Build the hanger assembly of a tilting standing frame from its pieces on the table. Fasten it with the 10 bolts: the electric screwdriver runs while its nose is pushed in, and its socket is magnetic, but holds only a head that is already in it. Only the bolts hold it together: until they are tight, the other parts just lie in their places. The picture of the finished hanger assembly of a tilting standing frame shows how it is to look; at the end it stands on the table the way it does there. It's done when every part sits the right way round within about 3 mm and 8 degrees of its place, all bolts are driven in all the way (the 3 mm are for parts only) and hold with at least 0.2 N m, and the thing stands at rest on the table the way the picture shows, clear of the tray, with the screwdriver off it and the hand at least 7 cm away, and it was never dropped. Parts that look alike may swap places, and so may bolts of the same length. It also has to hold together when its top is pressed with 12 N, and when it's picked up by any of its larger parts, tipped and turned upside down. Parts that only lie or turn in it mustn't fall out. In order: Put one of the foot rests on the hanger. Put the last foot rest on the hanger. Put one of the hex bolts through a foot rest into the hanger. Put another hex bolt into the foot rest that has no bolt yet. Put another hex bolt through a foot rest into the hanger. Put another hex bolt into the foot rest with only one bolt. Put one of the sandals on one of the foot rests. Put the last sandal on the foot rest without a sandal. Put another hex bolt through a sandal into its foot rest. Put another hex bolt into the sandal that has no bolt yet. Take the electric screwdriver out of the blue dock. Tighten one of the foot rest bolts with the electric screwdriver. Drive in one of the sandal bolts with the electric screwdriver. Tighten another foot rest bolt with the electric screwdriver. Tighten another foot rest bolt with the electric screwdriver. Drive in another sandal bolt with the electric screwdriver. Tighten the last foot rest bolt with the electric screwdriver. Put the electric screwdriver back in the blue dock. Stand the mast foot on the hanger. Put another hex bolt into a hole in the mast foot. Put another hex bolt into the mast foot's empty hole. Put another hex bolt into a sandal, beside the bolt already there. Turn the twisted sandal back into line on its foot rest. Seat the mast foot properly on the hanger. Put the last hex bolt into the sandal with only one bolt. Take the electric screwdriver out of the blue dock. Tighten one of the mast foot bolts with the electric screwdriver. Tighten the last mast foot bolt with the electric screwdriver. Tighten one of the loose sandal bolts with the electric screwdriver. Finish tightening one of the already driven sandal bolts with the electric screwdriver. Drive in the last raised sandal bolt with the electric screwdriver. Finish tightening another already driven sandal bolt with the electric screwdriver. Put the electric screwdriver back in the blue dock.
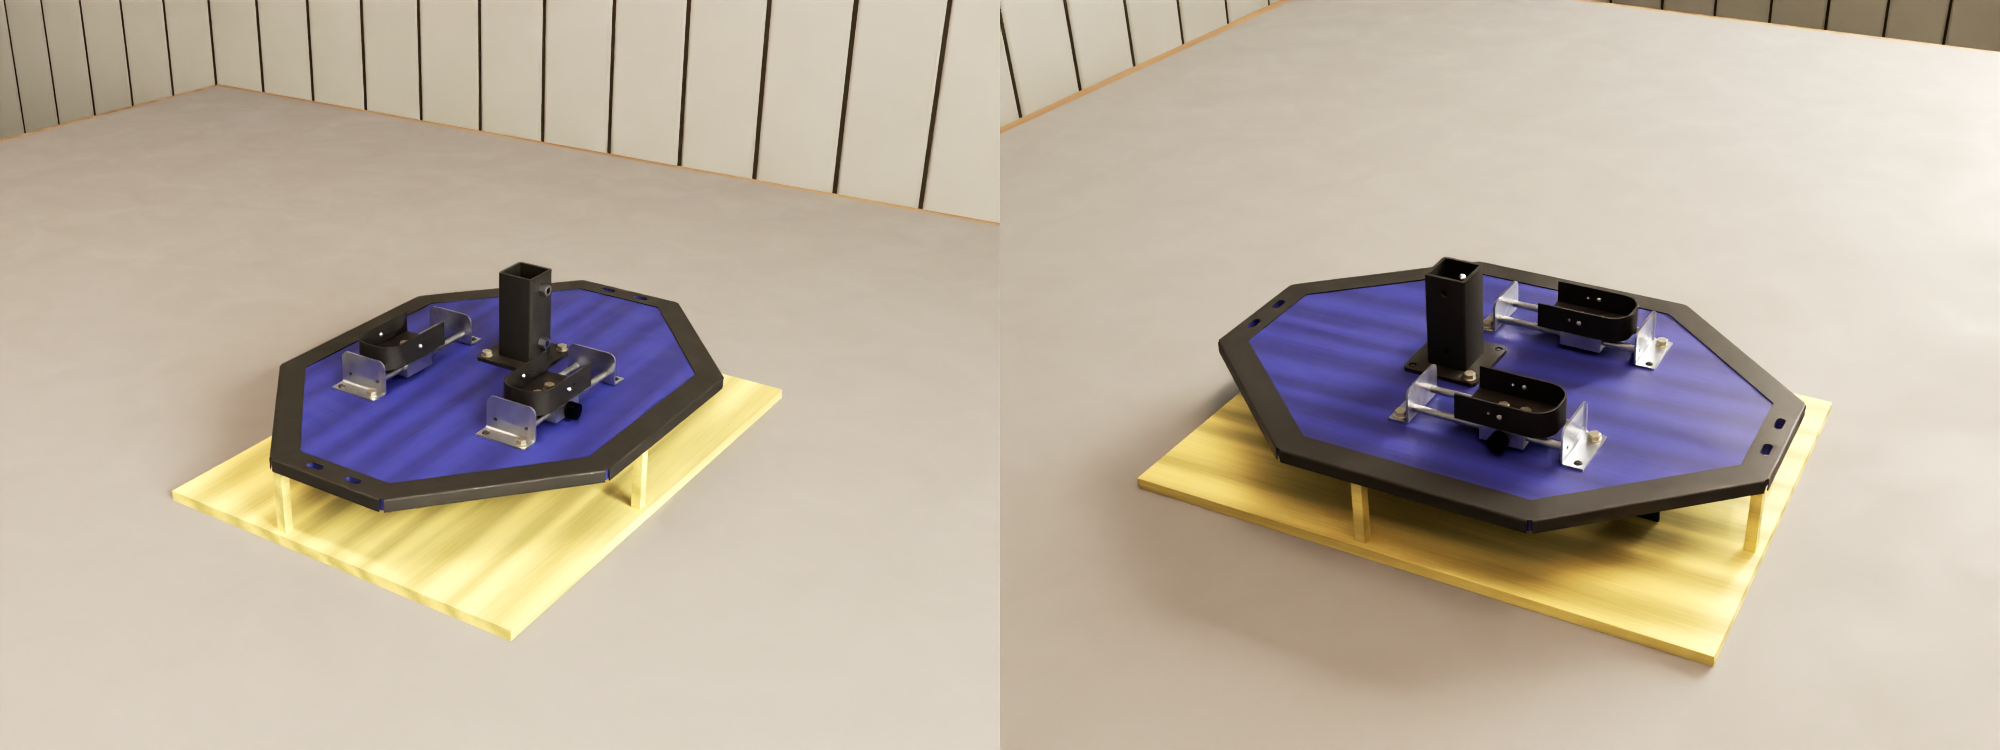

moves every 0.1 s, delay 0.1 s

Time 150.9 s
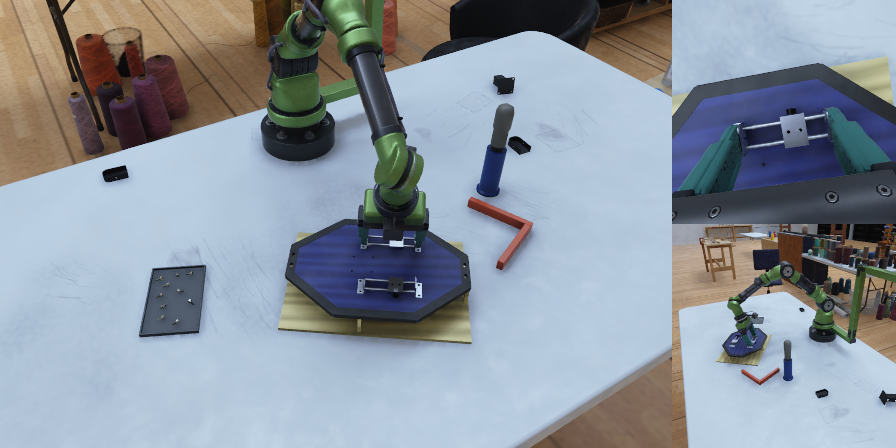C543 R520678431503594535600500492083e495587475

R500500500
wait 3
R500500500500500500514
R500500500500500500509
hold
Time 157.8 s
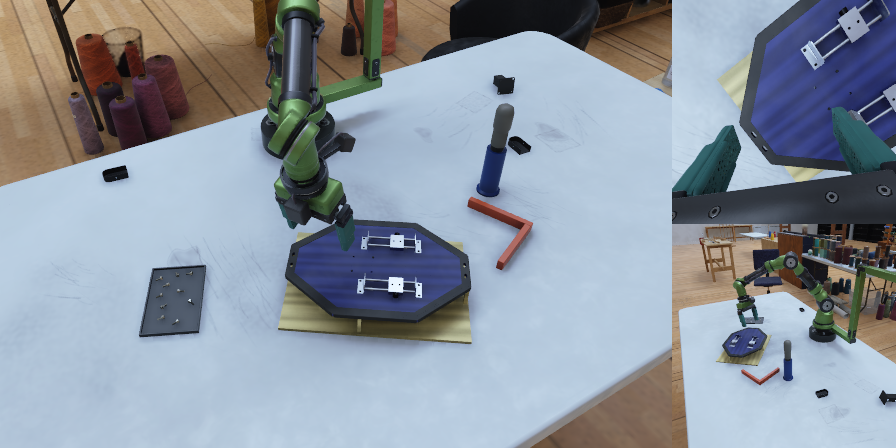C543 R487666421513597519584500445092e482578481

R449507489496522504500
R449508489496522504500
R449509490496522505500
R449511491497521505500
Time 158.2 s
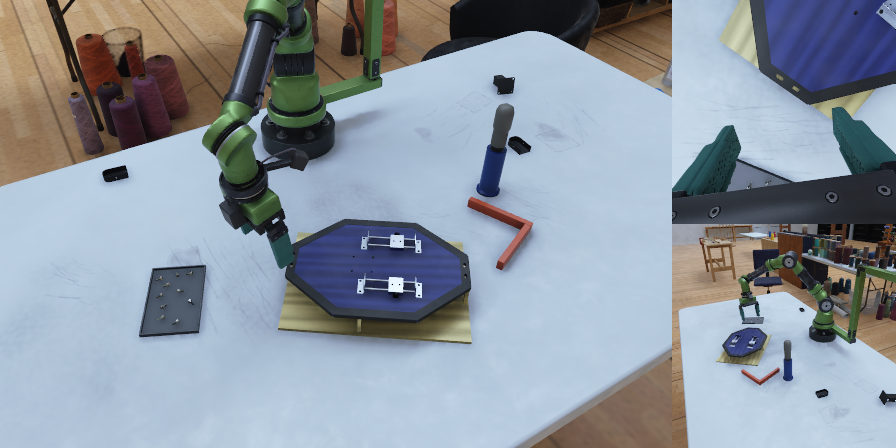C543 R465669416512599509561500421092e476579480

R449513491498521505500
R449514490498521505500e484513487
R452514490498520505500
R455514492498519505500
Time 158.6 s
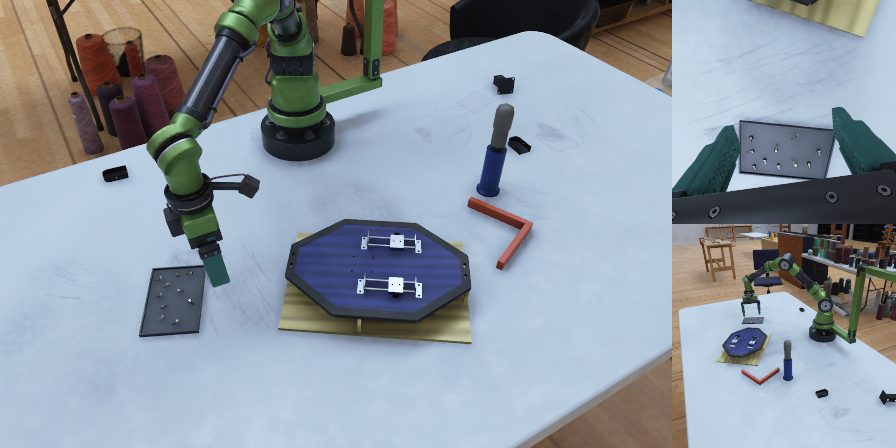C543 R443674412507600503533500406092e470584474

R464512494499515505500
R474509495499510503500
R486505497499505502500
hold
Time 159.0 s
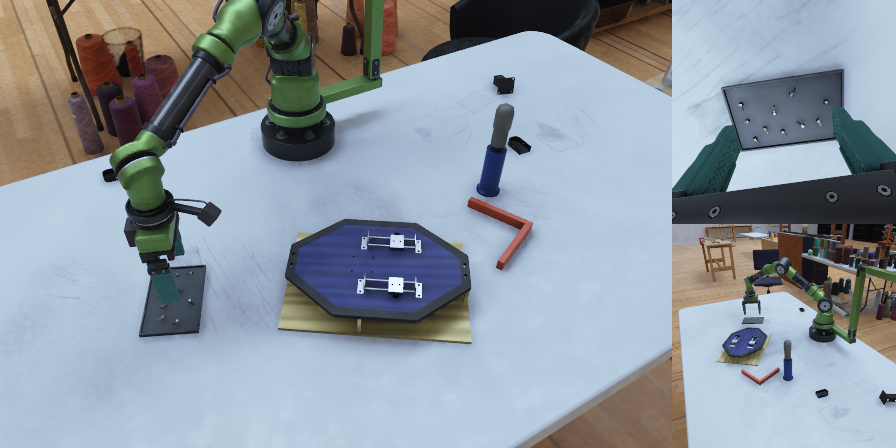C543 R427679409501600500511500401092e465590469

hold
R500499500500500500500
hold
hold
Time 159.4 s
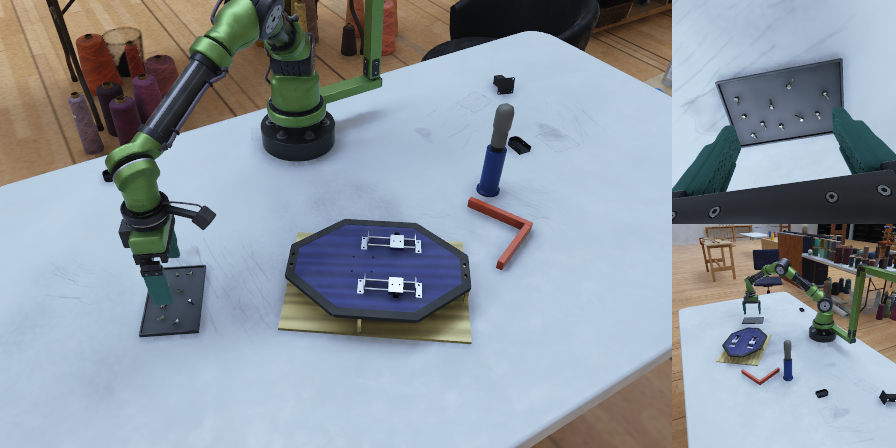C543 R426679409500600500509500400092e465590469

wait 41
R501497500500501500500
R501490499500504501500
R502491498500510504500
R504502498500518507500
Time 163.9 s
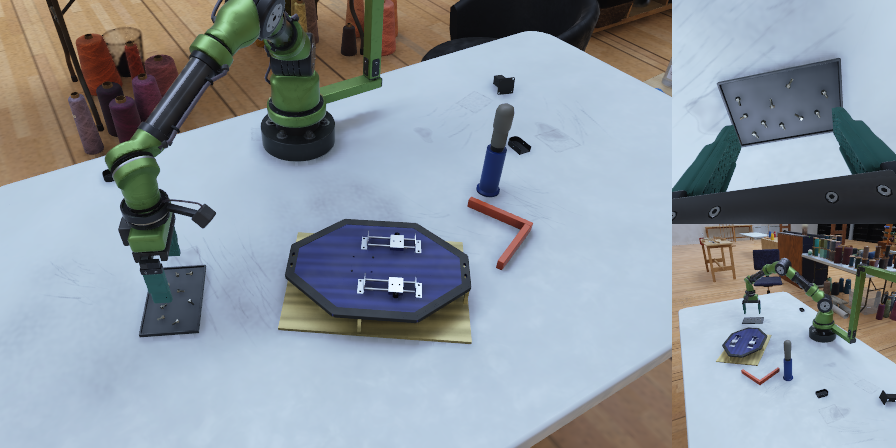C543 R426677409500600500507500400092e465590469

R506514499501524508460
R506520499502527509460
R506519500502525509460
R505515500502519507500
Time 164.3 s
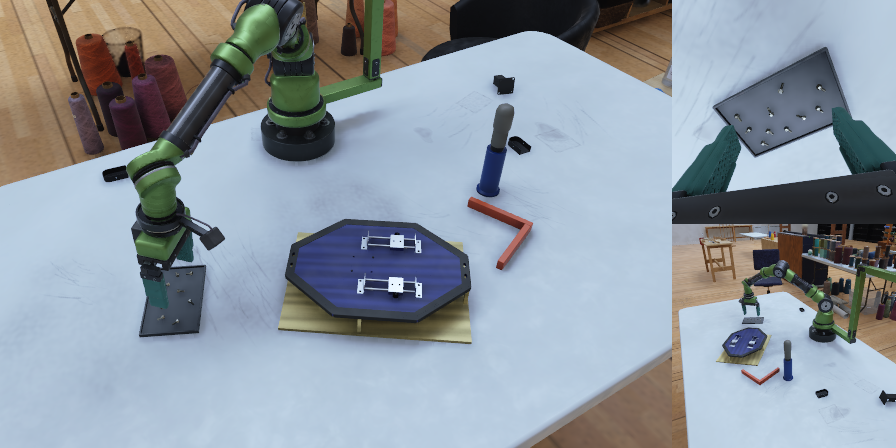C543 R428681408489599503475500403092e473593466

R503509501501512504460
R501504500501506502460
R500501500500502500460
R500500500500500500461
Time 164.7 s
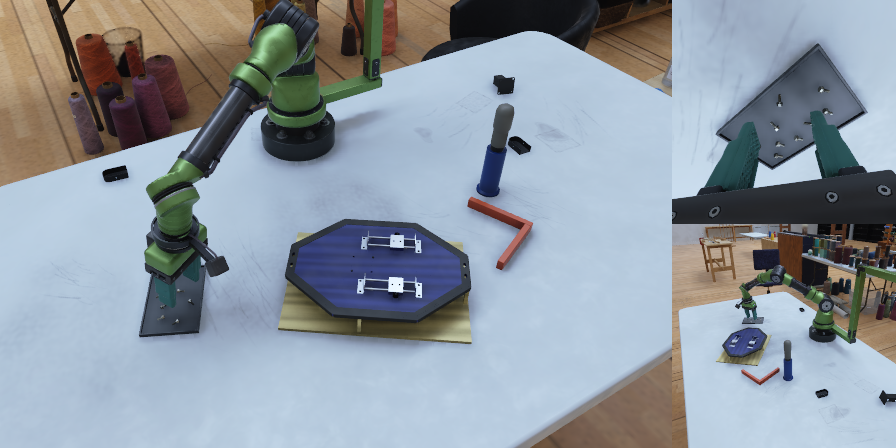C543 R430686408483598508455500411052e478598463

R500500500500499500500
hold
hold
hold
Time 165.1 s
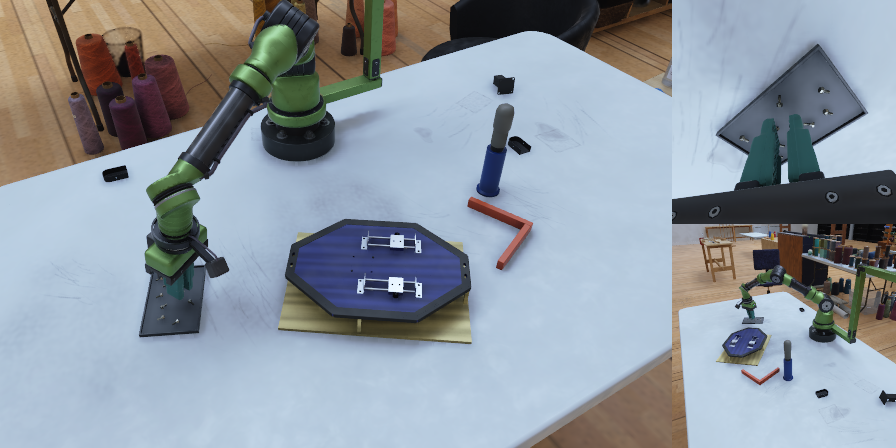C543 R430686408483598508456500410013e478598463

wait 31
R501501500
R502505499500502500500
R504509498500503500500
R503510499500503500500
R502509499
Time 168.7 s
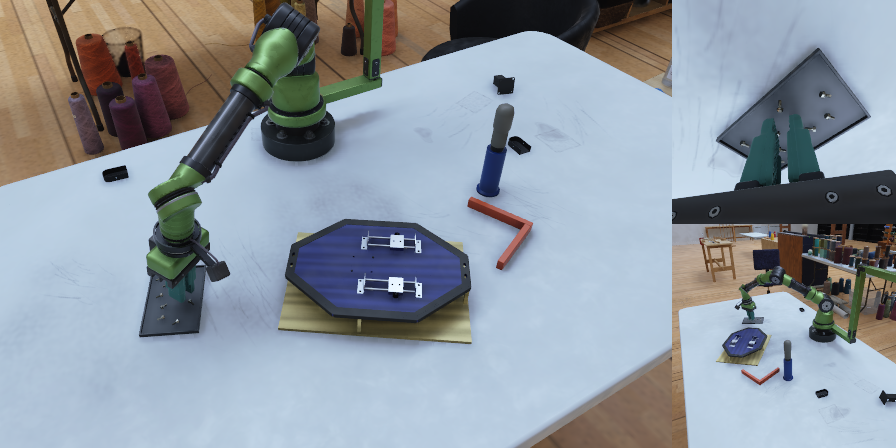C543 R431688408483598509454500411013e478599463

R501509500
R500507500
R500504501
R500502500
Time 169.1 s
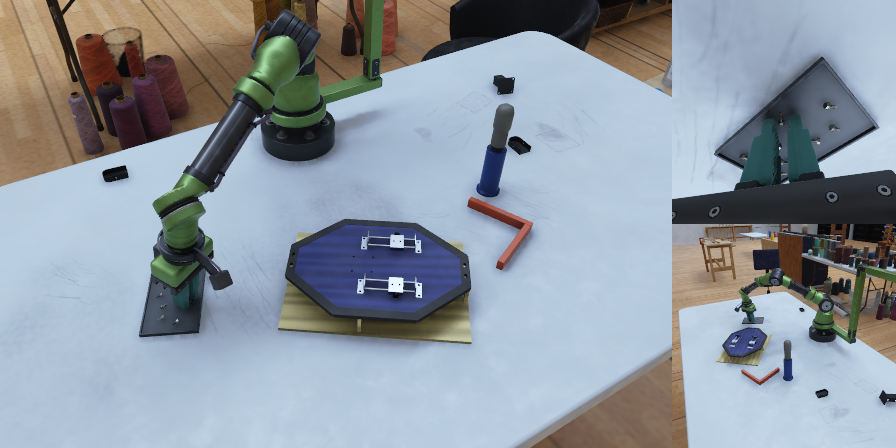C543 R431692408484598509452500412013e479601461

hold
R500501500500500500495
hold
R500501500500500500495
hold
